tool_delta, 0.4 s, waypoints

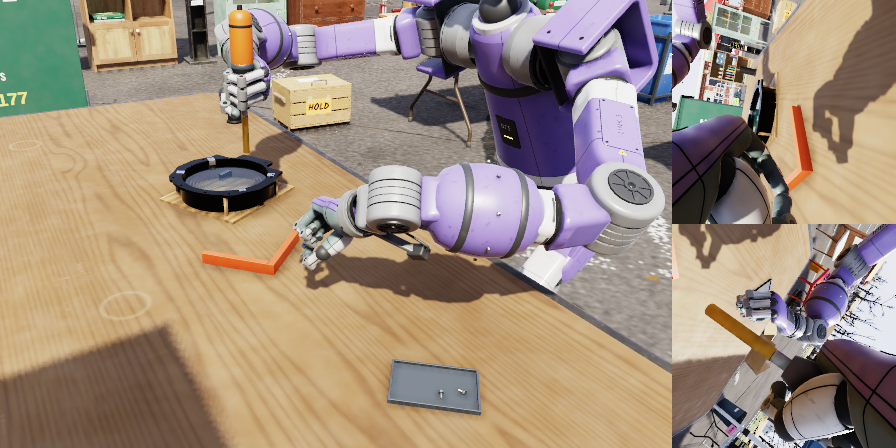R -175 253 908, -48 17 -86, 87 21 -45, 0, tips 36 65 102, 20 36 71, 5 33 72, -9 29 68. L -42 453 773, -64 77 2, 7 8 -99, 0, tips 18 -39 106, 19 -52 108, 7 -44 69, -10 -41 62. Base. Camera 531, 1 45 89, 100 -2 0

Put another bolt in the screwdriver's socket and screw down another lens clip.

R446567552495500499500t498506496i500507482m500510486r500511483 L458452495505466508500t500499499i500501499m500500501r500500500
